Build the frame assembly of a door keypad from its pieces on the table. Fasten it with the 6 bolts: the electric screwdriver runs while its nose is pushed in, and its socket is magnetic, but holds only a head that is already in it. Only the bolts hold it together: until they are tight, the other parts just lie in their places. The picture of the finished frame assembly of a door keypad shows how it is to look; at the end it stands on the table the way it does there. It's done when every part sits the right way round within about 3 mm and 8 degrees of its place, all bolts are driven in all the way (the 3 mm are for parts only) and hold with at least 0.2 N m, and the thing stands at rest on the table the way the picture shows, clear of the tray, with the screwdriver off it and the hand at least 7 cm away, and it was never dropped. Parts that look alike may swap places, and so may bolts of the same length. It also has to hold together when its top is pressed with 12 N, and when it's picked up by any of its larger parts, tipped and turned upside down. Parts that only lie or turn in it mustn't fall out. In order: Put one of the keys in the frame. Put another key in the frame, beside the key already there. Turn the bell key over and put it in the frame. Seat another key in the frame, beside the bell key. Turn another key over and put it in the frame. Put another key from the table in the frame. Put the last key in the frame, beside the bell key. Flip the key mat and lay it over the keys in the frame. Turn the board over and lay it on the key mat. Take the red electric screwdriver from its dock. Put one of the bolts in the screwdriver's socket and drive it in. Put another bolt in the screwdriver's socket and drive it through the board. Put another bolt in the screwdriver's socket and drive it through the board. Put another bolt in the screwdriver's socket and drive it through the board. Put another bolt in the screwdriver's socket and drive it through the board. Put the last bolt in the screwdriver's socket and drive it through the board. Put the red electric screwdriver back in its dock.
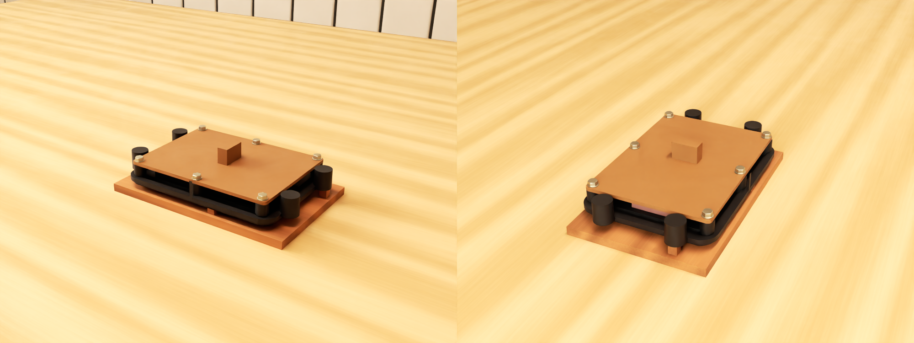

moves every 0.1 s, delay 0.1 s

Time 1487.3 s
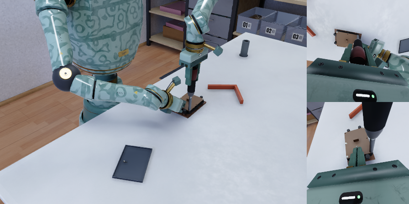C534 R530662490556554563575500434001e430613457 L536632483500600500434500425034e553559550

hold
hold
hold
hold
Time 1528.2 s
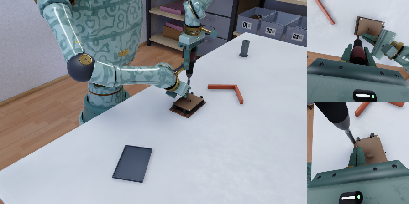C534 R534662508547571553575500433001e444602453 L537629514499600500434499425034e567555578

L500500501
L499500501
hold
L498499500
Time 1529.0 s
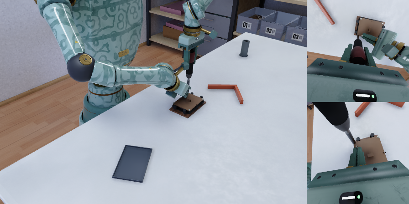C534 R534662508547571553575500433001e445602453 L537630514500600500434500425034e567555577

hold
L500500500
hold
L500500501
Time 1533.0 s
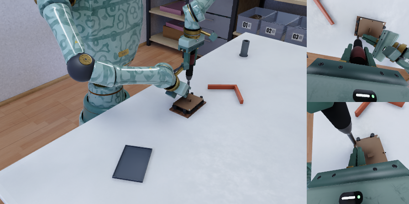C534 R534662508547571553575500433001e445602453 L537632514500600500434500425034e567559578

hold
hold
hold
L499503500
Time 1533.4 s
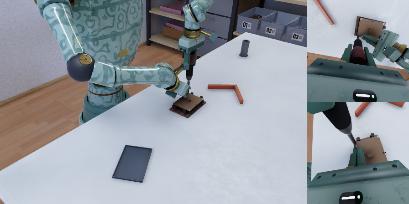C534 R534662508547571553575500433001e445602453 L537632514500600500434500425034e567560578

hold
hold
hold
hold
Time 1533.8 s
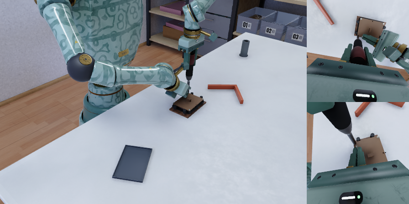C534 R534662508547571553575500433001e445602453 L537632514500600500434500425034e567560578

hold
hold
hold
Le500519505
hold
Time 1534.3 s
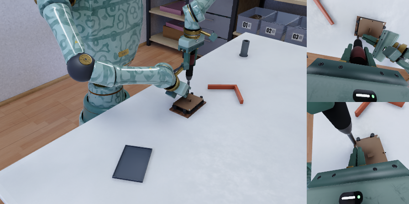C534 R534662508547571553575500433001e445602453 L537632514500600500434500425034e567560578

hold
R500502500
R500501500
hold
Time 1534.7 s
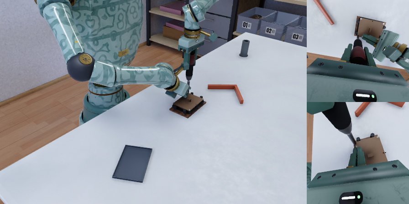C534 R534662508547570553575500433001e444602453 L537632514500600500434500425034e567564579

hold
hold
hold
hold
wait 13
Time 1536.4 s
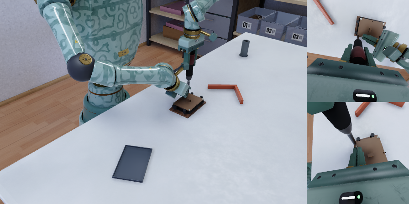C534 R534662508547571553575500433001e445602453 L537632514500600500434500425034e567564579

hold
hold
hold
hold
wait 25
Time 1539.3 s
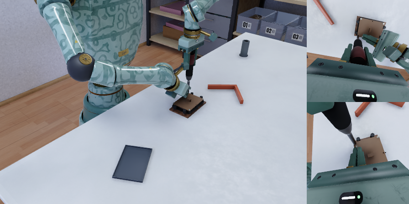C534 R534662508547571553575500433001e445602453 L537632514500600500434500425034e567564579

hold
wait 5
L500502500
L500500500
L499497500
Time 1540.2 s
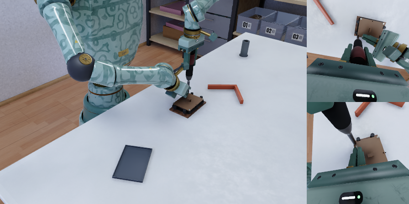C534 R534662508547571553575500433001e445602453 L537632514500600500434500425034e567564579

L499493500
L500487499
L500478499
R498499498 L500474499
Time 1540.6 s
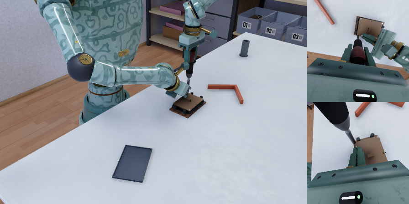C534 R534662508547571553575500433001e444602453 L537628514499600500434499425034e568562579

R496496496 L499472499
R493490492 L498471500
R489485487502500498500 L498471502
R482482482505500496500 L500472501
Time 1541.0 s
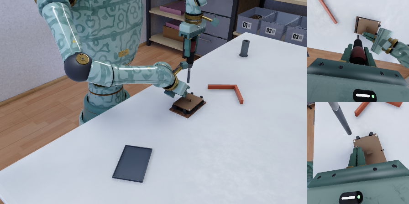C534 R533660506547571553574500433001e443601451 L537618514499600500434499425034e568556579

R475481478508499493500 L499473499
R469483474512499489500 L495476496
R465486472516500487500 L489481491
R463488470518500485500 L483487484
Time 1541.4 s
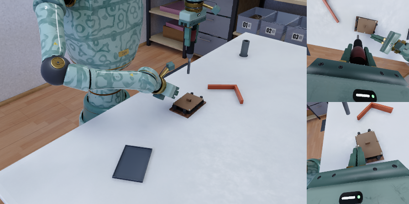C534 R523652497553560560575500434001e427601445 L536607514499600500434499425034e567549579

R465489470518500484500 L478492479
R471490475516500485500 L474496475
R478491482514500488500 L471497472
R488493491510500491500 L470498471
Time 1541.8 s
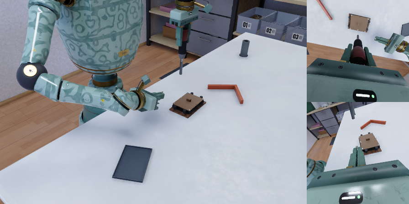C534 R509648485563531571575500434001e406607448 L527603505499600500434500425034e563547568

R496495498506500494500 L471498471
R501498504 L472499472
R503499505 L474501475
L479504480
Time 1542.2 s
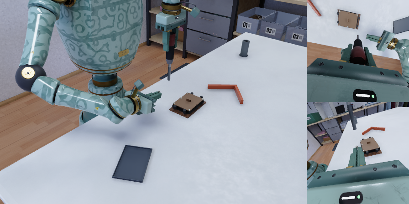C534 R506646483565518574575500434001e403610451 L514603491499600501434500425034e555547553

R501500502 L484506486
R500500501 L491505493
L496503497
L499501500
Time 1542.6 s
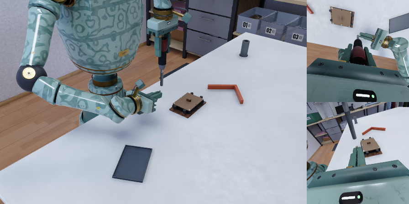C534 R506646484565518574575500434001e404610451 L508606486499600500434499425034e549549546

hold
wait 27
R500499501
R501498502
R501497503
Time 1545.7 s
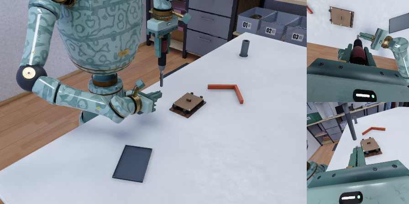C534 R506646484565518574575500434001e404610451 L508606486499600500434499425034e549549546

R501495503
R502494503
R502493503
R501494503
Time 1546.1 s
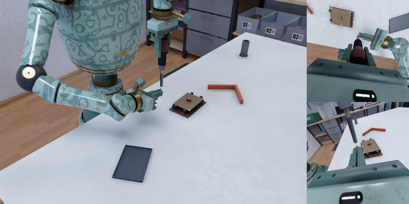C534 R507644485565518574575500434001e404610451 L508606486499600500434499425034e549549546

R500494502
R500496501
R500497501
hold
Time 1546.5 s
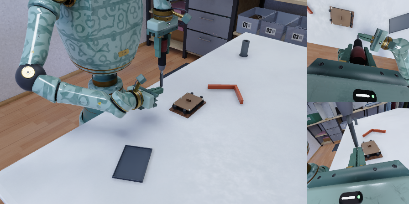C534 R508642486565518574575500434001e404609450 L508606486499600500434499425034e549549546

hold
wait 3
L499500500500502500500
L499500500500509500500
L499500500500518500500
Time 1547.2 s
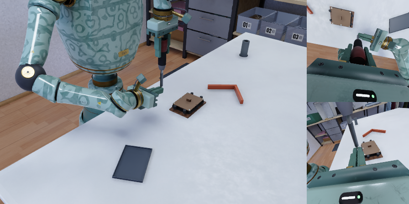C534 R508642486565519574575500434001e404609450 L508606486499600500433499426034e549549546

L499499500499522500500
L499499500499523500500
L499499500499523500500
L499499500499523500500
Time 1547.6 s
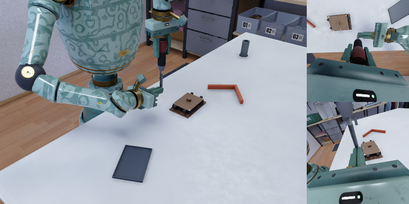C534 R508642486565518574575500434001e404609450 L508606486499600500414500449034e548547546

L500499500499523500500
L500499500499524501500
L500499500499524500500
L499499500500523500500
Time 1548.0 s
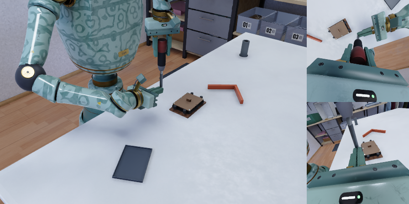C534 R508642486565518574575500434001e404609450 L508606486499600500402499482034e548546546

L499499500500523500500
L499499500499523500500
L500499500499523500500
L500499500499523501500
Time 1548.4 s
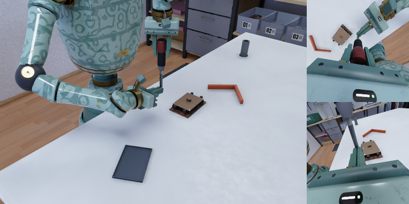C534 R508642486565518574575500434001e404609450 L507606486500600501401500516034e547544545

L500499500499523500500
L500499500499523500500
L500498500500523500500
L500498500500523500500
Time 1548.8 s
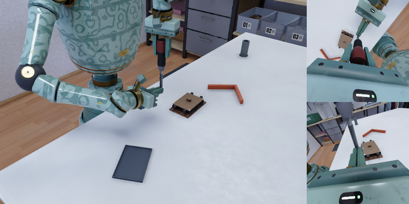C534 R508642486565518573575500434001e404609450 L508606486500600501413500549034e547542546

L499499500499523500500
L499499501499522500500
L500498501499515500500
hold
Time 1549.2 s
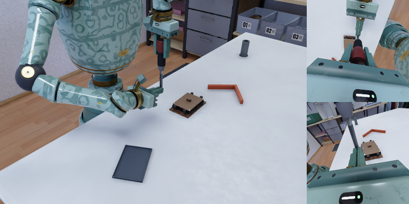C534 R508642486565518574575500434001e404609450 L508606486500600501431499573034e547541546

hold
hold
hold
hold
R500500500500500500515
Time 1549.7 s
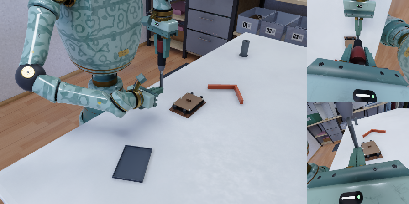C534 R508642486565518574575500434001e404609450 L508606486500600500438500578034e547541546

R499500500500500500508
hold
hold
R498500498 L499499500501500500500
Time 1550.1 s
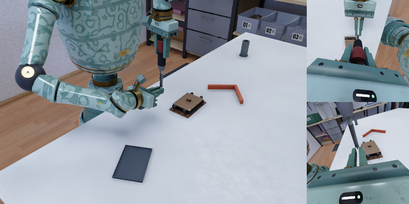C534 R508642486565518574575500434008e403609450 L508606486500600500438500578034e547541546

R494501493
R490501489
R489501488
R492501491 L501499501500499500500
